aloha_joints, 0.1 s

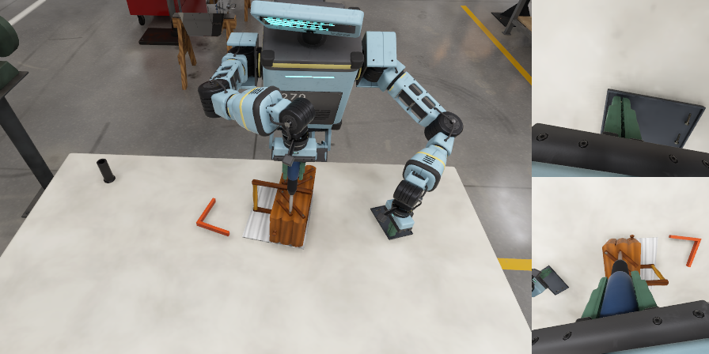R joints 120 12 -79 69 93 -104 58, 564 -57 1099, 0 0 -100, 0 -100 0, 34. L joints 79 48 -74 87 68 -79 -36, 515 317 775, 0 0 -100, -96 -27 0, 2. Torso joints 443. Base. Camera 1283 -98 1823, -70 -4 -71, -5 100 0
[1.379, 0.833, -1.294, 1.514, 1.195, -1.387, -0.634, 0.02, 2.100, 0.212, -1.385, 1.202, 1.625, -1.818, 1.006, 0.31, 0.443, 0.000, 0.000, 0.000]

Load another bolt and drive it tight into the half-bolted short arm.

[1.383, 0.836, -1.292, 1.522, 1.197, -1.394, -0.631, 0.00, 2.102, 0.212, -1.385, 1.203, 1.625, -1.820, 1.007, 0.01, 0.443, 0.000, 0.000, 0.000]
